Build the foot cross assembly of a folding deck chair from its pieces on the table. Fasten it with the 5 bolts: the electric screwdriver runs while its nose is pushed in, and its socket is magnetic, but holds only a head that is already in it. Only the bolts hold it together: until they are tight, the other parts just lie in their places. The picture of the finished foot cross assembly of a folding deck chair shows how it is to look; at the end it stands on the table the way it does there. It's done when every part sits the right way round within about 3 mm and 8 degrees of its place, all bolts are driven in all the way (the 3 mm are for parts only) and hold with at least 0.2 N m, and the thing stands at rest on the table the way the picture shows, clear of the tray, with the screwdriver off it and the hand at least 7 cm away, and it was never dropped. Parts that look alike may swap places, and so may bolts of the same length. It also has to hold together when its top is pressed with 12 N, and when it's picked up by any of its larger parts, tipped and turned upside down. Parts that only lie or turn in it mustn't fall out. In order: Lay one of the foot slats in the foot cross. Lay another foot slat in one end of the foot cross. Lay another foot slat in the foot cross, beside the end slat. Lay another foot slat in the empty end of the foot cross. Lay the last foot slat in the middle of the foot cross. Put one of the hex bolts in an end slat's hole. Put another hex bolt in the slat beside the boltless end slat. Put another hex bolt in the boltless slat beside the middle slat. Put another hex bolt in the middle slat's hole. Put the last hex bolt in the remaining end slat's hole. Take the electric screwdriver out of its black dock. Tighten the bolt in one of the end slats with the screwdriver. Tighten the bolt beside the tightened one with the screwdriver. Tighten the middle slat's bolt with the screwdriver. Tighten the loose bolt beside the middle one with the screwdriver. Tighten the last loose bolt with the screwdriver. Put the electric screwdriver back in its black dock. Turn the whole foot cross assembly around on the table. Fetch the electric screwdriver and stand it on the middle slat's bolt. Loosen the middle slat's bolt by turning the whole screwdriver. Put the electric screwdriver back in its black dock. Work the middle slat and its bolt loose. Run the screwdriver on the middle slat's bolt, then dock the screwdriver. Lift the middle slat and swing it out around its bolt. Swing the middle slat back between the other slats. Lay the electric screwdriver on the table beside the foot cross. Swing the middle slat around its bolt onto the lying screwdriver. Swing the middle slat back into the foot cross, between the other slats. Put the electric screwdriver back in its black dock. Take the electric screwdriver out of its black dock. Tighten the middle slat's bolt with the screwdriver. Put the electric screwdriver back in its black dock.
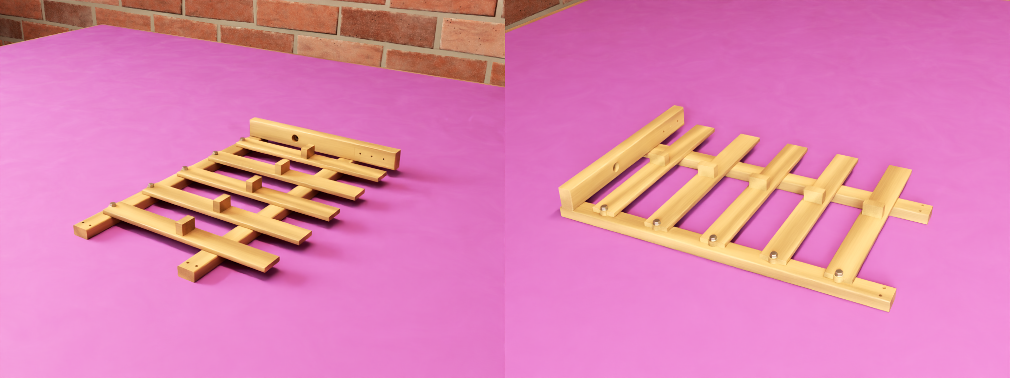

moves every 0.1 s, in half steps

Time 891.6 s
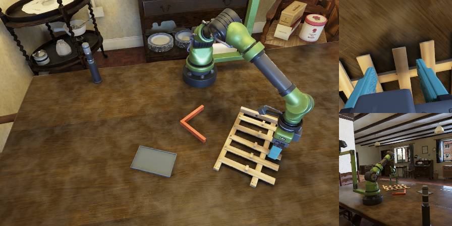C548 R592677364499600499448499414061e544586415

R501528483501502499500
R500524492
R500518497
R499510499
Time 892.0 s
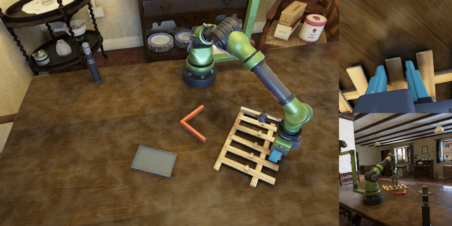C548 R592682361499600500448500415035e545590412

R499506501
hold
hold
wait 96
R500500500500500500466
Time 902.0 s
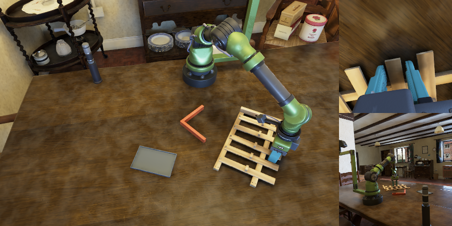C548 R592683362499600500448500415035e545590412

hold
hold
hold
hold
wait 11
